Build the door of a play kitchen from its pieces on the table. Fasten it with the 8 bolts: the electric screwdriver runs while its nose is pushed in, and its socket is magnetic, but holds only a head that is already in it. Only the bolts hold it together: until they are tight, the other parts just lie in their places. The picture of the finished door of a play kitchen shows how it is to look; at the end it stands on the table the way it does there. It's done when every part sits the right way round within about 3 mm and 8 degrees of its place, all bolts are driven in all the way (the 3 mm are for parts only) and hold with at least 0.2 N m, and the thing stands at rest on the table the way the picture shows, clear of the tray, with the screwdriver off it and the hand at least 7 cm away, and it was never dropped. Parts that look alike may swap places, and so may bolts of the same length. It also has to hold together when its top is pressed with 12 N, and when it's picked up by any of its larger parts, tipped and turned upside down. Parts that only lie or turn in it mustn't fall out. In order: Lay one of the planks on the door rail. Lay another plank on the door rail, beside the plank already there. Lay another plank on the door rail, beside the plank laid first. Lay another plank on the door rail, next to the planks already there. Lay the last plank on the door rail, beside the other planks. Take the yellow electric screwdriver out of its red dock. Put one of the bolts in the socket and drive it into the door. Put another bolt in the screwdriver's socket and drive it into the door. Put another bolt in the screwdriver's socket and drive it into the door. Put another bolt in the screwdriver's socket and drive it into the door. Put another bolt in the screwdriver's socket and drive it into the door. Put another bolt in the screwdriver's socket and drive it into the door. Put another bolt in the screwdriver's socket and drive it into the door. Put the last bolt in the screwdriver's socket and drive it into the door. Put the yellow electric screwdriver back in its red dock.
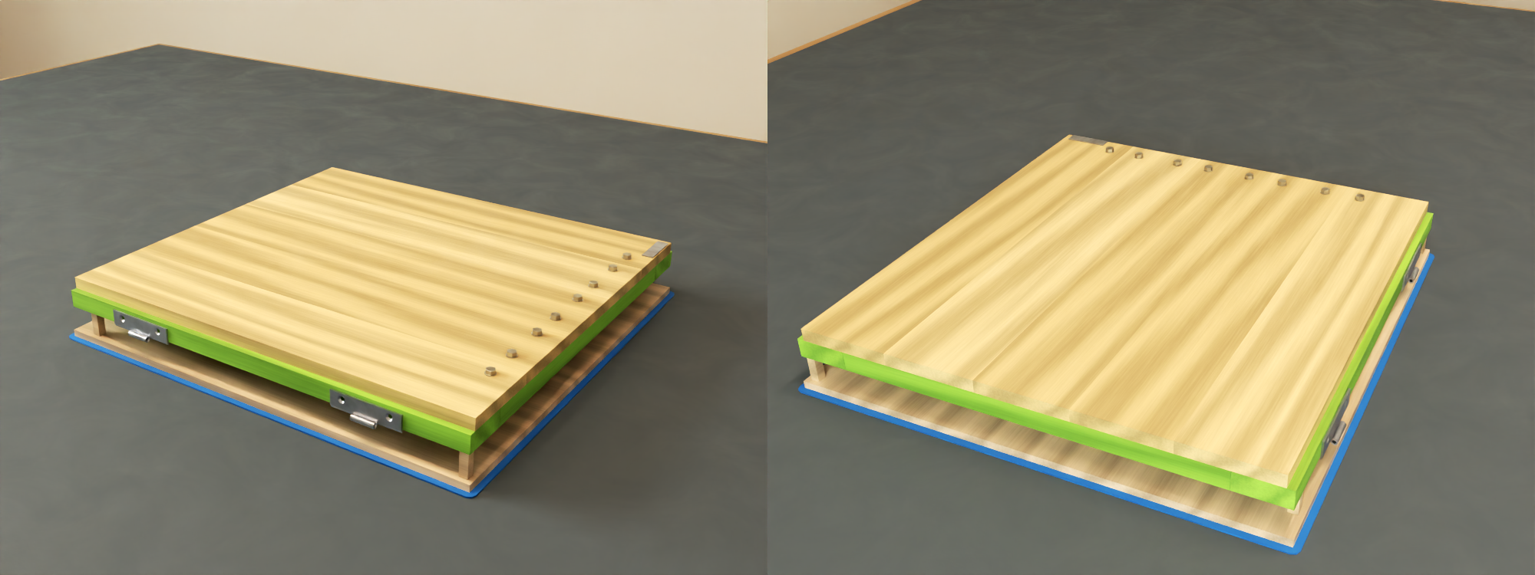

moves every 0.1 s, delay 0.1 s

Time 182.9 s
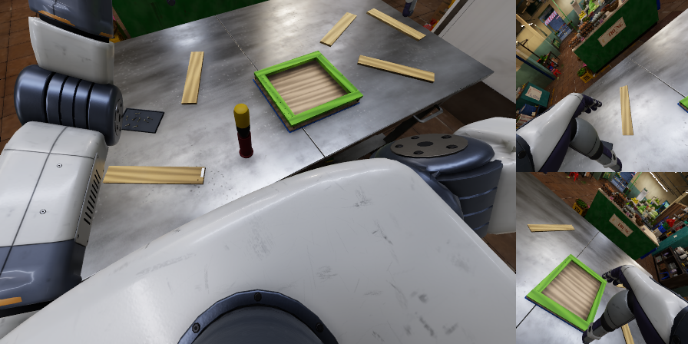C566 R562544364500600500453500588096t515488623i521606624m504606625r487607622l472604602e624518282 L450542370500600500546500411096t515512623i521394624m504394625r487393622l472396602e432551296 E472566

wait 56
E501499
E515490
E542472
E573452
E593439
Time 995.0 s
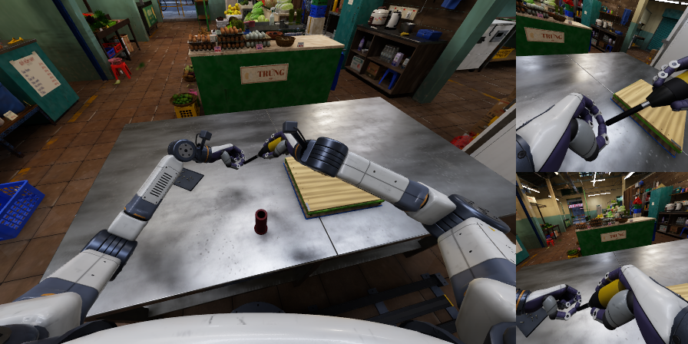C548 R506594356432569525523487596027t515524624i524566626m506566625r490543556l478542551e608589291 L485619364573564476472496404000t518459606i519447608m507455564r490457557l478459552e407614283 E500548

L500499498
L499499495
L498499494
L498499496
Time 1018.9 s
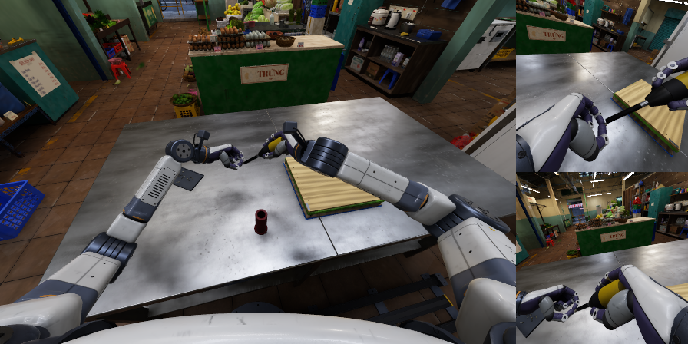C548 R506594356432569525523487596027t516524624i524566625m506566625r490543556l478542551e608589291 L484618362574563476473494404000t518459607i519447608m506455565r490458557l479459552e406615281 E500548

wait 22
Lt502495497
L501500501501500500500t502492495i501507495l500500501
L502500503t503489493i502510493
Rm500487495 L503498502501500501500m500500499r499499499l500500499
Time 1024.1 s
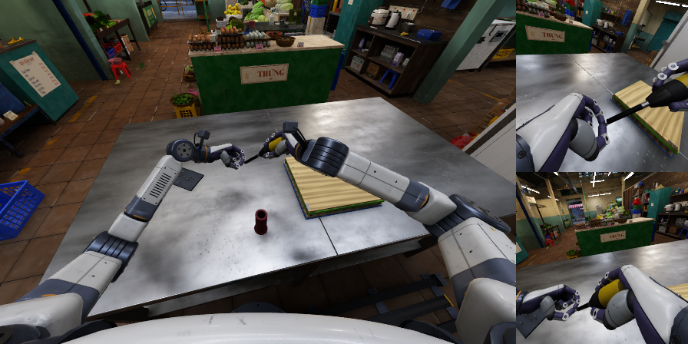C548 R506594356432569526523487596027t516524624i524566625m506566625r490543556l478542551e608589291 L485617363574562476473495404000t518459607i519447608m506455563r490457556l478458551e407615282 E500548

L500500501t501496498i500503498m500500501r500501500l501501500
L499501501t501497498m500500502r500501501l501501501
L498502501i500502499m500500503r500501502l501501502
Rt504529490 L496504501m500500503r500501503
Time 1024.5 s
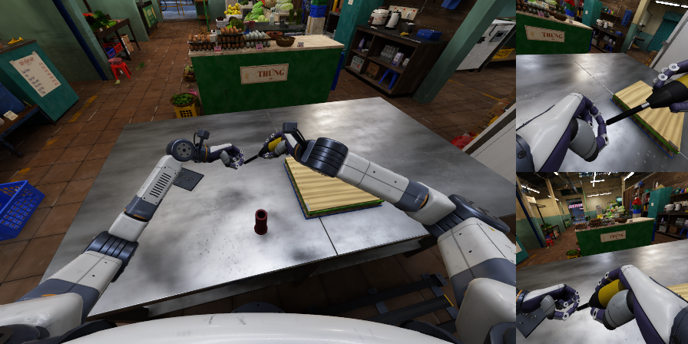C548 R506594356432569525523487596027t516524624i524566625m506566625r490543556l478542551e608589291 L484618363575562476473495404000t518459606i519447608m507456565r490458557l479459552e407615282 E500548

L495505501m500500503l500501502
L494505501r500501502l500501502
L494506502t500498499m500501502
L493506502i500501499r500500502l501500502
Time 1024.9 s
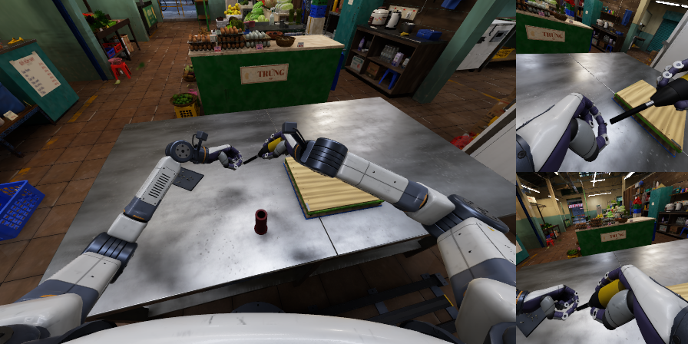C548 R506594356432569525523487596027t516524624i524566625m506566625r490543556l478542551e608589291 L482620364574562476473495404000t518459606i519447608m507456568r490459560l478460554e406615281 E500548

L494506502m500500502
Lr500500501
hold
hold
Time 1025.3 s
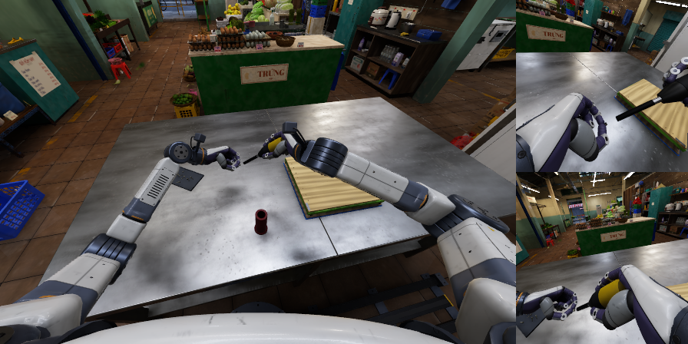C548 R506594356432569525523487596027t516524624i524566625m506566625r490543556l478542551e608589291 L481622365574562476473495404000t518459606i519447608m507456569r490459562l479460556e406615281 E500548

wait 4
Li500502499m500500501r500500501
L501499500t501496498i501504498m500500499r500500499
L502498500m500500498r500500498l500500498
L503498499m500500497r500500497
L503497498m500500497l500500498
L503497498r500499498l500499498
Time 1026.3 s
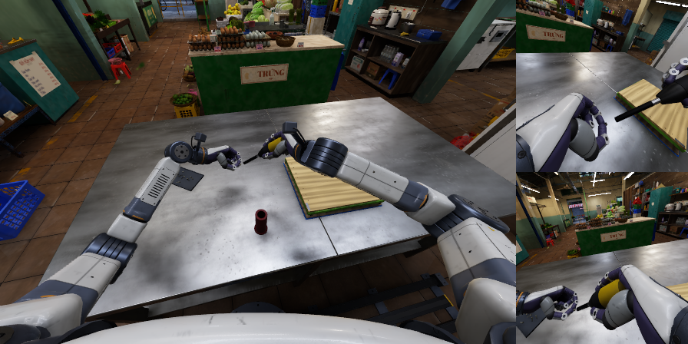C548 R506594356432569525523487596027t516524624i524566625m506566625r490543556l478542551e608589291 L482621364574562476473495404000t518459606i519447608m507456567r490459560l479460554e406615281 E500548

L502497499m500499498r500499498
L502498499
hold
Rt503529490
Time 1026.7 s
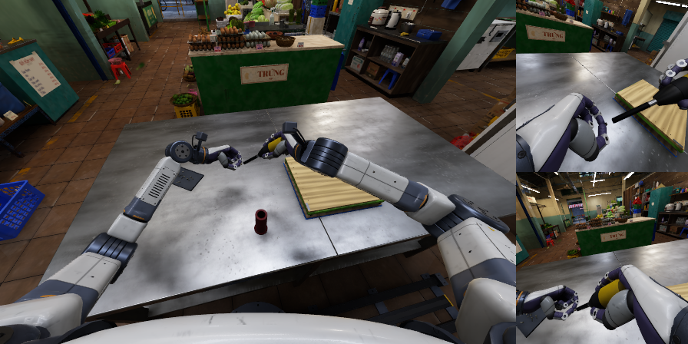C548 R506594356432569525523487596027t516524624i524566625m506566625r490543556l478542551e608589291 L483620364574562476473495404000t518459606i519447608m507455565r490458558l478459552e406615281 E500548

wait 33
Ri497487496
hold
hold
hold
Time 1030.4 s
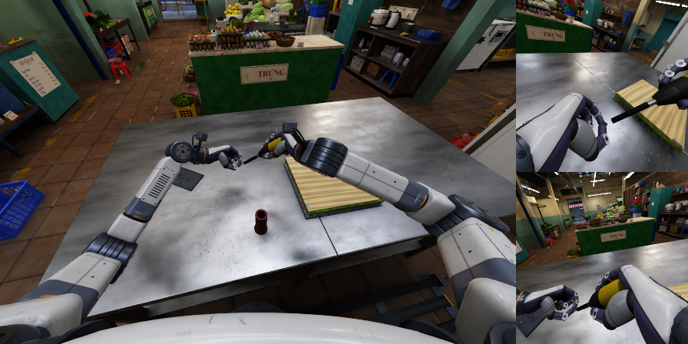C548 R506594356432569525523487596027t516524624i523566625m506566625r490543556l478542551e608589291 L483620364574562476473495404000t518459606i519447608m507455565r490458558l478459552e406615281 E500548

hold
Rt502529490
hold
hold
hold
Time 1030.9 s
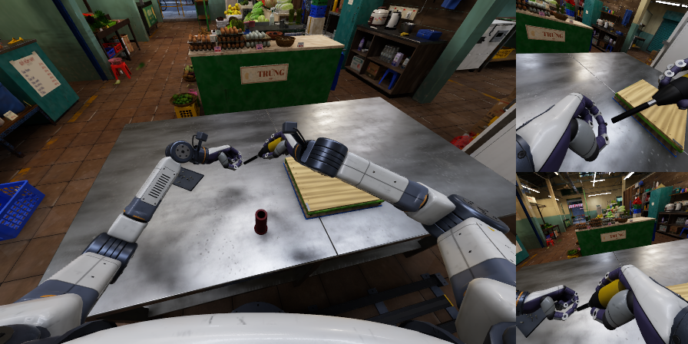C548 R506594356432569525523487596027t516524624i523566625m506566625r490543556l478542551e608589291 L483620364574562476473495404000t518459606i519447608m507455565r490458558l478459552e406615281 E500548

hold
hold
hold
Rm500487494
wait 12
Rt503529490
hold
hold
hold
hold
hold
hold
hold
hold
hold
Rm499487495
hold
hold
hold
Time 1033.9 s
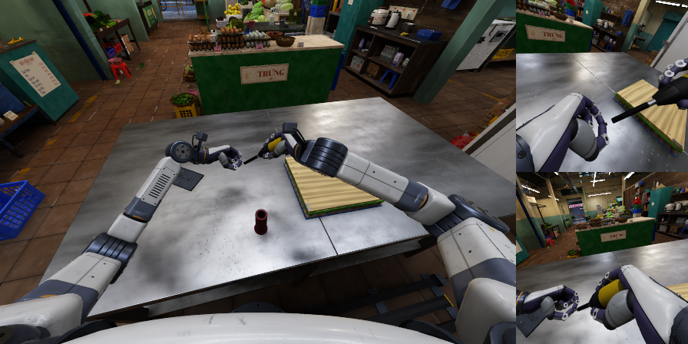C548 R506594356432569525523487596027t515524624i523566625m506566625r490543556l478542551e608589291 L483620364574562476473495404000t518459606i519447608m507455565r490458558l478459552e406615281 E500548

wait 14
Rt502529490
hold
hold
hold
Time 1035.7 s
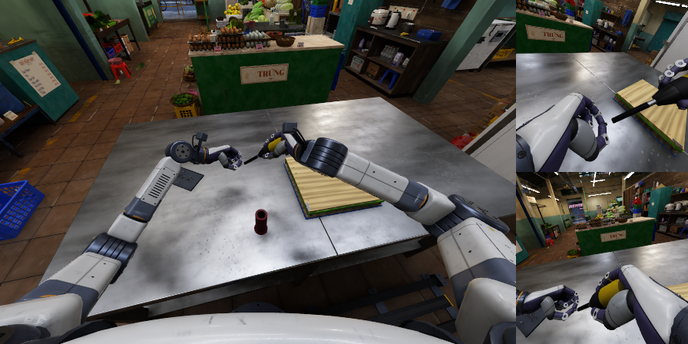C548 R506594356432569525523487596027t515524624i523566625m505566625r490543556l478542551e608589291 L483620364574562476473495404000t518459606i519447608m507455565r490458558l478459552e406615281 E500548

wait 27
Ri499487497
hold
hold
Rt503529490
hold
hold
hold
hold
hold
Ri498487496
hold
Rt504529490
hold
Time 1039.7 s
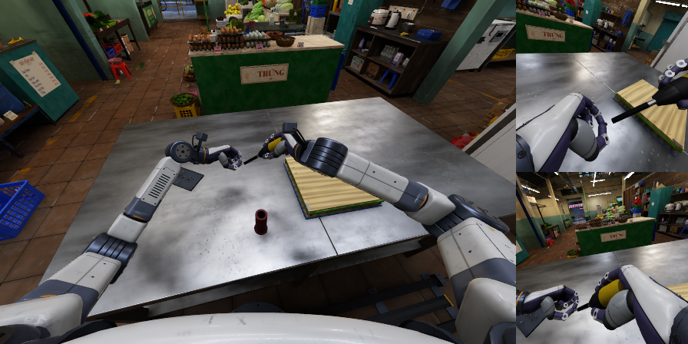C548 R506594356432569525523487596027t515524624i525565626m506566625r490543556l478542551e608589291 L483620364574562476473495404000t518459606i519447608m507455565r490458558l478459552e406615281 E500548

hold
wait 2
Ri497487496
hold
hold
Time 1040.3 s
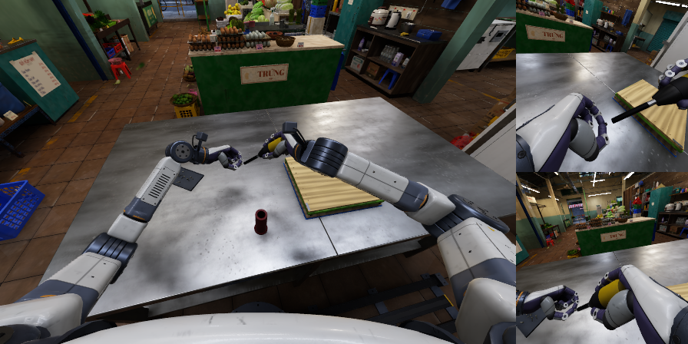C548 R506594356432569525523487596027t515524624i524565626m506566625r490543556l478542551e608589291 L483620364574562476473495404000t518459606i519447608m507455565r490458558l478459552e406615281 E500548

hold
hold
hold
hold
hold
hold
hold
hold
hold
Rm500488495
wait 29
Ri498486495
hold
hold
hold
hold
hold
hold
hold
hold
hold
hold
hold
hold
hold
hold
hold
hold
hold
Rm500488496
hold
hold
hold
hold
hold
hold
hold
hold
hold
hold
hold
Lt501496498
hold
hold
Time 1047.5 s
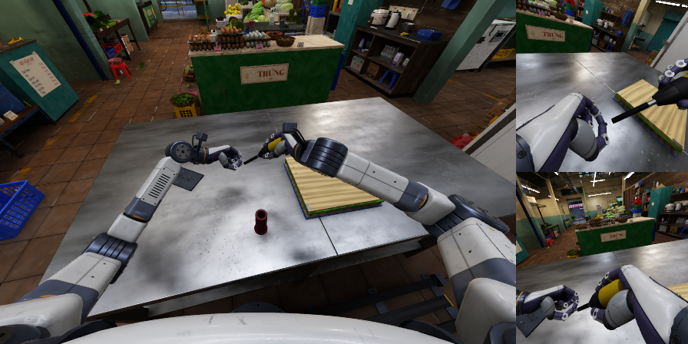C548 R506594356432569525523487596027t515524624i524566625m505566625r490543556l478542551e608589291 L483620364574562476473495404000t518459606i519447608m507455565r490458558l478459552e406615281 E500548

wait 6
Rt503529490
hold
hold
hold
hold
hold
L494504501
L487511503
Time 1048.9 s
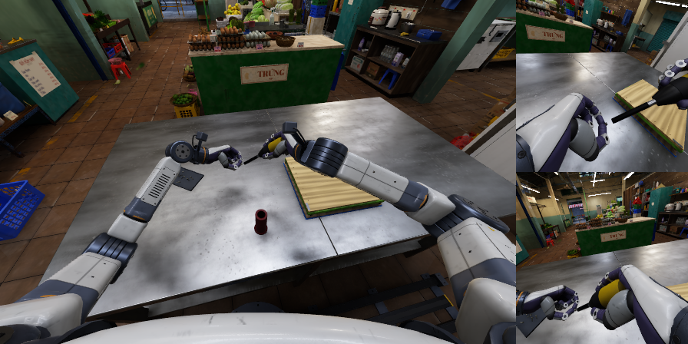C548 R506594356432569525523487596027t515524624i524566625m505566625r490543556l478542551e608589291 L482621364574562476473495404000t518459606i519447608m507455565r490458558l478459552e406615281 E500548

L482515504
L483515503
L488511501
hold
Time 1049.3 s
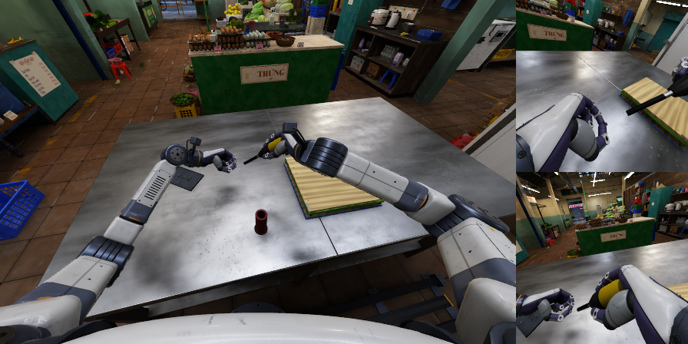C548 R506594356432569525523487596027t515524624i524566625m505566625r490543556l478542551e608589291 L476626365575562476473495404000t518459606i519447608m507455565r490458558l478459552e405616279 E500548

hold
hold
Rm500488495
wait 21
R502497499 L497500500501500501500
R506493497 L487501502502500505500
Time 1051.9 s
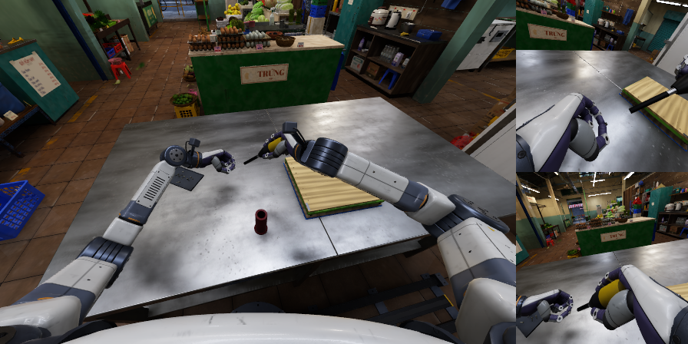C548 R506594356432569525523487596027t515524624i524566625m505566625r490543556l478542551e608589291 L475627365574562476473495404000t518459606i519447608m507455565r490458558l478459552e404616279 E500548

R512488495500500499500 L477502503503500508500
R519486492499499497500 L471502503504500510500
R525487489499499495500 L470503503504500510500
R529489488498499493500 L470503503504500511500
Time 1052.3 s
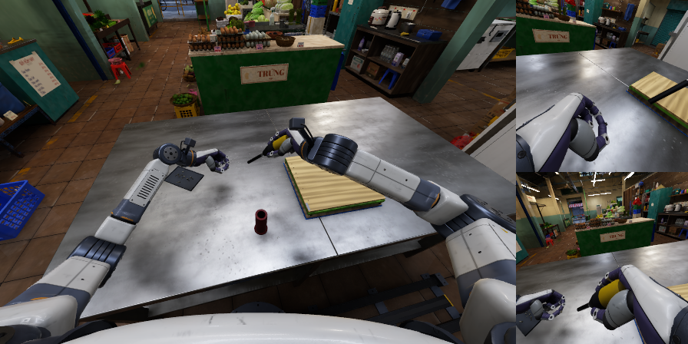C548 R512590354434571524522487597027t515524624i524565625m505566625r490543556l478542551e614584288 L465628367567572479473497404000t518459606i519447608m507455565r490458558l478459552e399612278 E500548

R530493487497498491500e523477485 L470503503504500511500
R530495487497497490500 L470503503504501511500
R530496486496497490500 L470503503504501510500
R530496487496498491500 L470504504504500510500
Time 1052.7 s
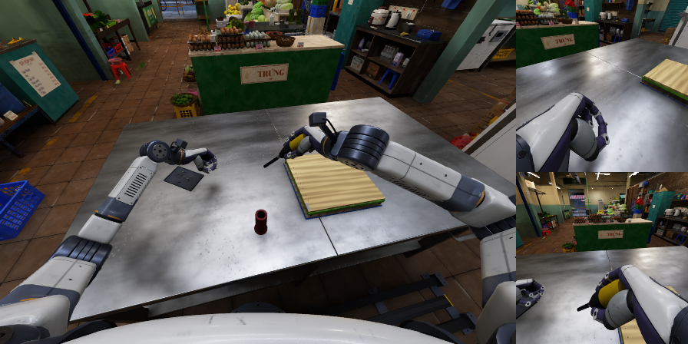C548 R525588348443580520518488598027t515524624i524565625m505566625r490543556l478542551e623576281 L452630368555582483473498404000t518459607i519447608m507455565r490458558l478459552e393608277 E500548

R530495487497498490500 L470504504504500511500
R530496487497498490500 L469504504504500511500
R529496487497497490500 L469504503504500511500
R529496488497497490500 L469503503504500510500
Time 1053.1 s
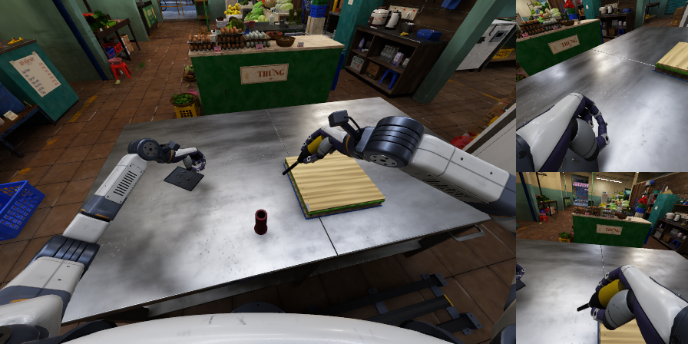C548 R538587343454588514514491599027t515524624i524566625m505566625r490543556l478542551e630569273 L438632370541590488473499404000t518459607i519447608m507455565r490458558l478459552e388605275 E500548

R529495489497498490500 L470502503504500510500
R529496488497498490500 L470503503504500511500
R529496487497498490500 L470504503504500511500
R530496487497498490500 L471503502504500510500
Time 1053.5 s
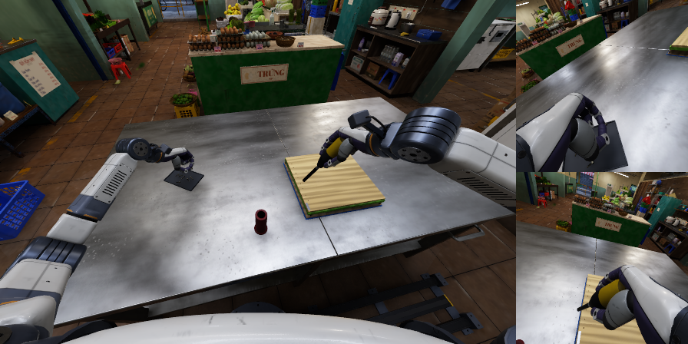C548 R551586337467594509509493599027t515524624i524566625m505566625r490543556l478542551e634563264 L425634372527596493473501404000t518459607i519447608m507455565r490458558l478459552e384602274 E500548

R530496487497498490500 L470503502504500510500
R529496487497498490500 L471504502504500511500
R530496487498497490500 L470506503504500511500
R530496487498497490500 L472508504504500510500
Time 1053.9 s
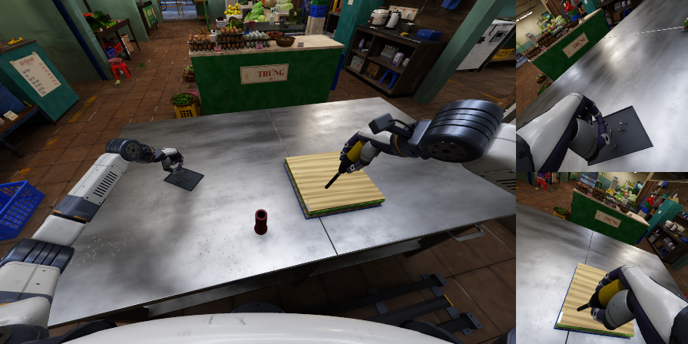C548 R564585332480598505505496600027t515524624i524566625m505566625r490543556l478542551e638559255 L412635373512599499473502404000t518459607i519447608m507455565r490458558l478459552e381599271 E500548

R530496487497498490500 L474512503503500509500
R528496488497498490500 L481517502503500507500
R525497489498498491500 L488522501502500504500
R519497491499499493500 L494523500
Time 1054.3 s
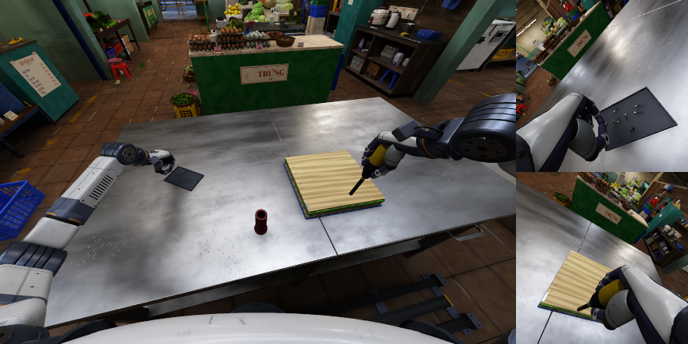C548 R577584327494600501501499600027t515524624i524566625m505566625r490543556l478542551e639555245 L402641374501600503472503404000t518459607i519447608m507455565r490458558l478459552e380600270 E500548

R513498494499499496500 L498519499
R506498497499499498500 L500511499
hold
hold
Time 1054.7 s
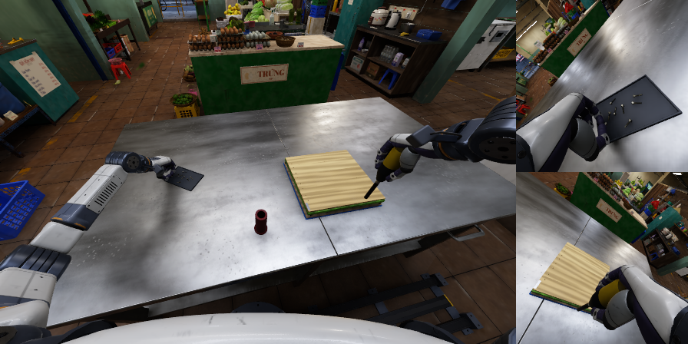C548 R582583324500600500500500600027t515524624i524566625m505566625r490543556l478542551e640553242 L401648374500600504472504404000t519459607i519447608m507455565r490458558l478459552e381602269 E500548

hold
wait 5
L500501500
L500502501
L500503501
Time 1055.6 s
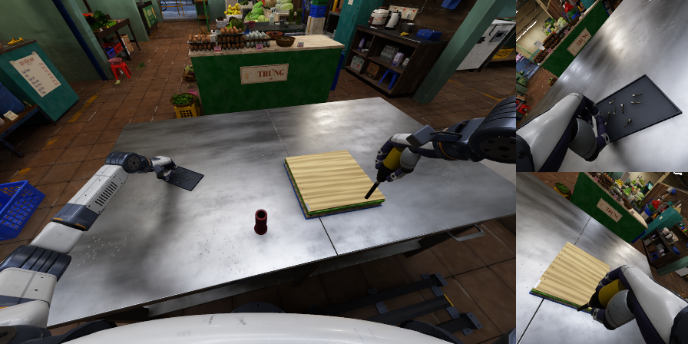C548 R582583324500600500500500600027t515524624i524566625m505566625r490543556l478542551e640553243 L401648374500600504472504404000t519459607i519447608m507455565r490458558l478459552e381602269 E500548

L500503500
L500504500
L500504500
L500504500
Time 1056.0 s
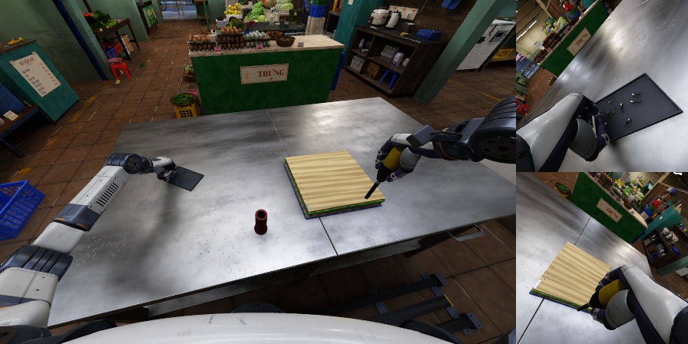C548 R581583324500600500500500600027t515524624i524566625m505566625r490543556l478542551e640553243 L401650375500600504472504404000t519459607i519447608m507455565r490458558l478459552e382602269 E500548

L500504499
L500504499
L500500500
hold
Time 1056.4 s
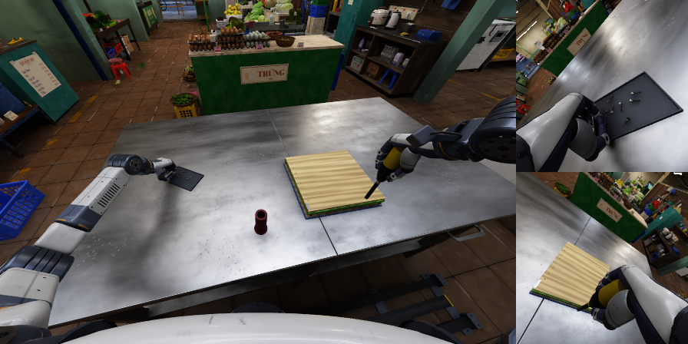C548 R581583324500600500500500600027t515524624i524566625m505566625r490543556l478542551e640553243 L401650375500600504472504404000t519459606i519447607m507455565r490458558l478459552e382603269 E500548

hold
Lt499497498
hold
hold
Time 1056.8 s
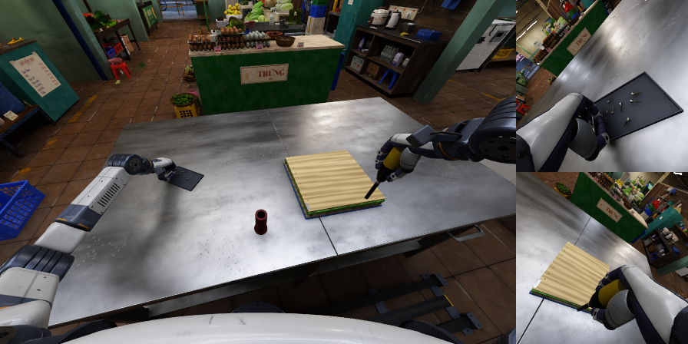C548 R581583324500600500500500600027t515524624i524566625m505566625r490543556l478542551e640553243 L401650375500600504472504404000t519458606i520448607m507455565r490458558l478459552e382603269 E500548

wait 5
Lt500498499i500501500
Lt499502499i499497500m500501504r500501502l500500502
Lt499507501i499493501m500502508r500502506l501502506
Lt499508501i498492501m500500506r500501505l500501504
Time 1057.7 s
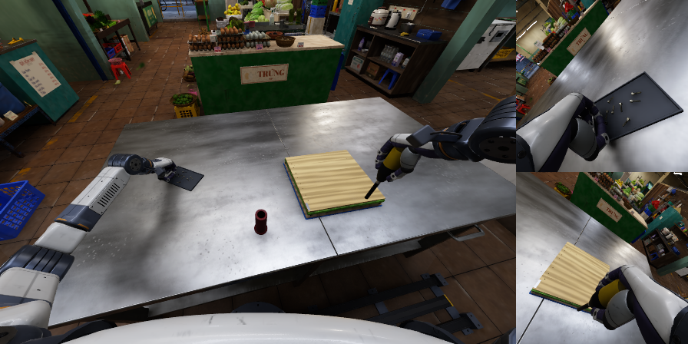C548 R581583324500600500500500600027t515524624i524566625m505566625r490543556l478542551e640553243 L401650375500600504472504404000t518459605i519447607m507456567r490459559l478459553e382603269 E500548

Li499494501m499499504
Rt502529490 Lm499500502r500500502l500500502
Lm500500502r500500502l501501503
Lr500500502
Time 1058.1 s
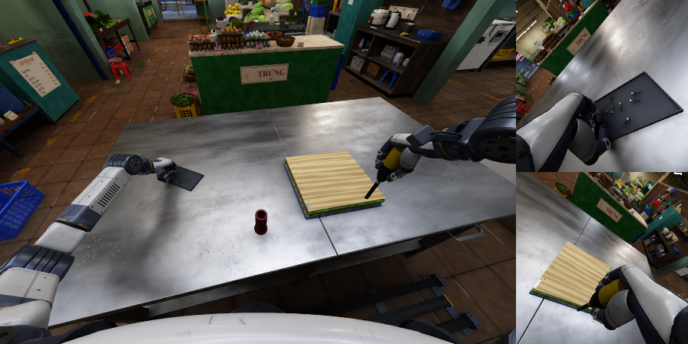C548 R581583324500600500500500600027t515524624i524566625m505566625r490543556l478542551e640553243 L401650375500600504472504404003t517466607i518440608m506456573r490460565l479461559e382603269 E500548

Lm500500501r500500502l500500501
hold
L500499499
hold
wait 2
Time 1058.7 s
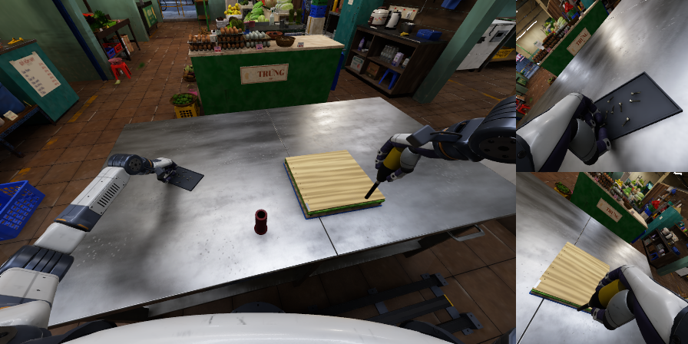C548 R581583324500600500500500600027t515524624i524566625m505566625r490543556l478542551e640553243 L401650374500600504472504404004t517466607i518439608m506456574r490460566l479461560e382602269 E500548

L499498500
L499497500
L499494500
L500491500
L500491500
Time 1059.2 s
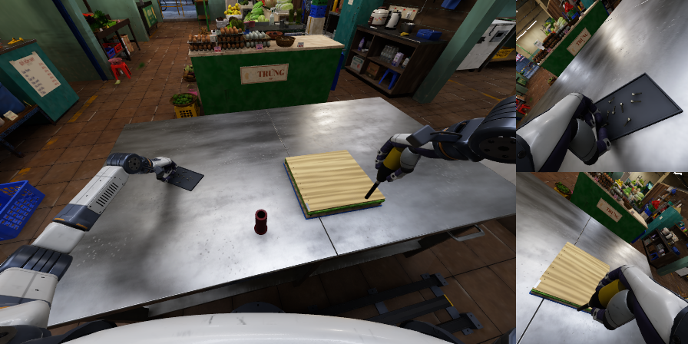C548 R581583324500600500500500600027t515524624i524566625m505566625r490543556l478542551e640553243 L401648374500600504472504404004t517466607i518439608m506456574r490460566l479461560e381602269 E500548

hold
hold
hold
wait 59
L500491500500499500500
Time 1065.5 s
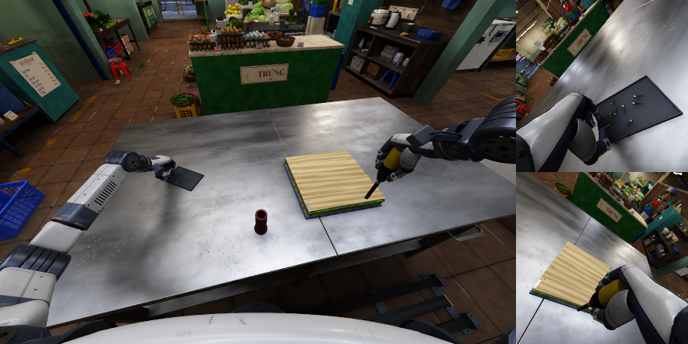C548 R581583324500600500500500600027t515524624i524566625m505566625r490543556l478542551e640553243 L401647374500600504472504404004t517466607i518439608m506456574r490460566l479461560e381601269 E500548

L500480500500497500500
L500474500500492500500
L501476500499486500500
L502480500499483500500
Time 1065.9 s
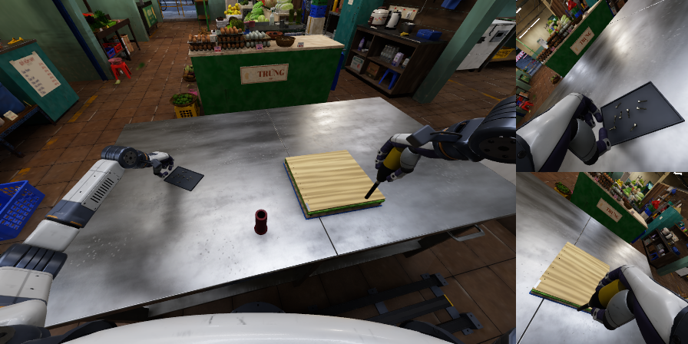C548 R582583324500600500500500600027t515524624i524566625m505566625r490543556l478542551e640553243 L401639374500600503480503402004t517466607i518439608m506456574r490460566l479461560e380599269 E500548

L502485501499482500500
L502490501499482500500
L502493501499482500500
L502498500499482500500
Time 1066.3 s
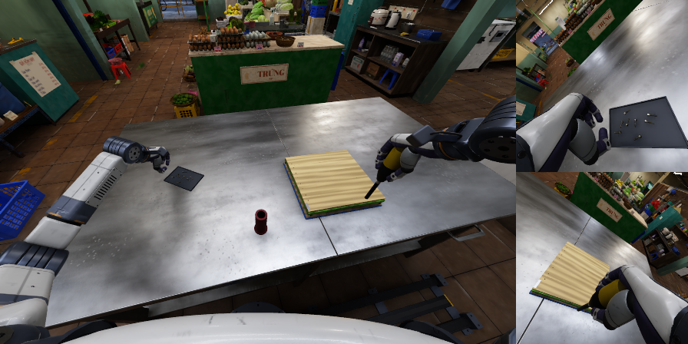C548 R582583324500600500500500600027t515524624i524566625m505566625r490543556l478542551e640553243 L402633375499600502506502400004t517466607i518439608m506456574r490460566l479461560e381600271 E500548

L501503500499483500500
L501512500499487500500
L501520500500491500500
L501525500500495500500
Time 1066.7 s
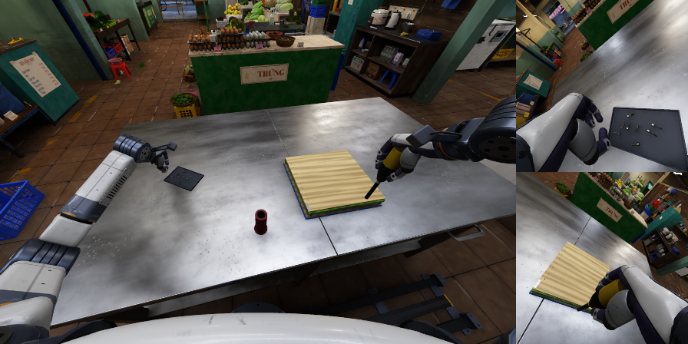C548 R581583324500600500500500600027t515524624i524566625m505566625r490543556l478542551e640553243 L403636375499600501528501404004t517466607i518439608m506456574r490460566l479461560e385604273 E500548

L500523500
L501516500
hold
L500501500500500500500
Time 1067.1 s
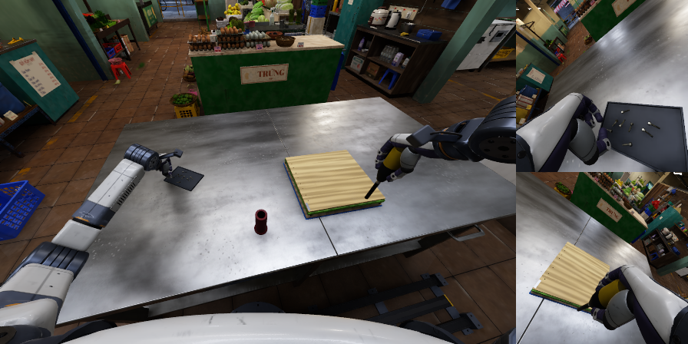C548 R581583324500600500500500600027t515524624i524566625m505566625r490543556l478542551e640553243 L403644375500600501531501405004t517466607i518439608m506456574r490460566l479461560e387606272 E500548

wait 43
Ri498485495
hold
hold
hold
hold
hold
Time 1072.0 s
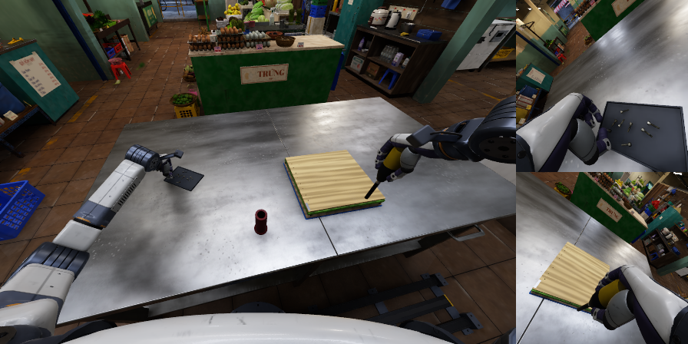C548 R581583324500600500500500600027t515524624i524565625m505566625r490543556l478542551e640553243 L403644375500600501531501405004t517466607i518439608m506456574r490460566l479461560e387606272 E500548

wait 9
Rm501488495
hold
hold
hold
hold
Rt503529490
hold
hold
hold
hold
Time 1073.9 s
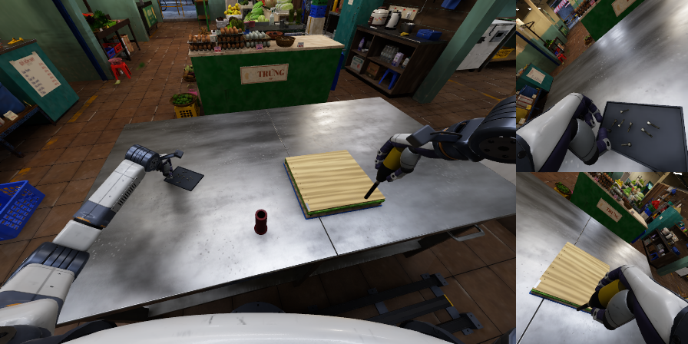C548 R581583324500600500500500600027t515524624i524565625m507566625r490543556l478542551e640553243 L403644375500600501531501405004t517466607i518439608m506456574r490460566l479461560e387606272 E500548

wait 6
Rt504529490
hold
hold
Rt503529490
hold
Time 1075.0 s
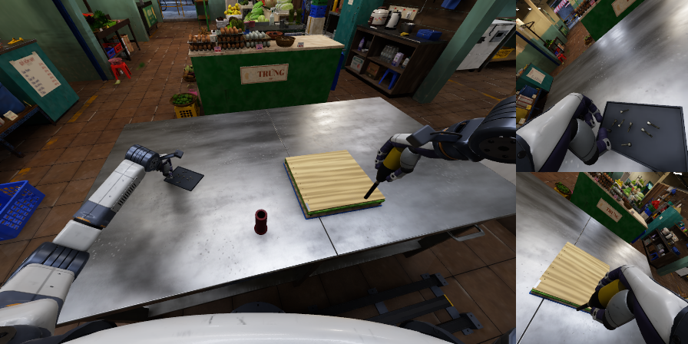C548 R581583324500600500500500600027t516524624i524565625m507566625r490543556l478542551e640553243 L403644375500600501531501405004t517466607i518439608m506456574r490460566l479461560e387606272 E500548

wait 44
Ri497486495
hold
hold
hold
hold
hold
hold
hold
hold
hold
hold
hold
hold
hold
hold
hold
hold
hold
hold
hold
Rm499488495
hold
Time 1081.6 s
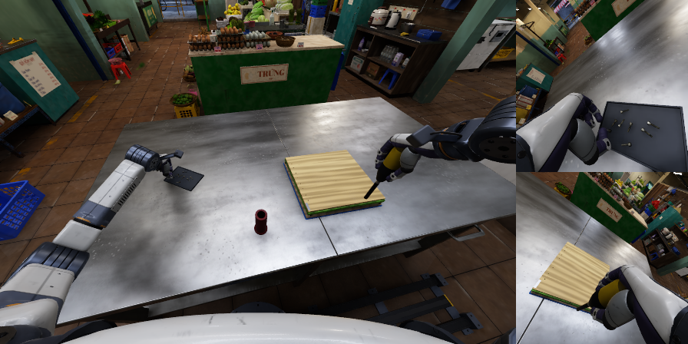C548 R581583324500600500500500600027t516524624i524566625m507566625r490543556l478542551e640553243 L403644375500600501531501405004t517466607i518439608m506456574r490460566l479461560e387606272 E500548

hold
hold
hold
hold
hold
Ri498486496
hold
hold
hold
Rt502529490
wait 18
Rt502529490
hold
hold
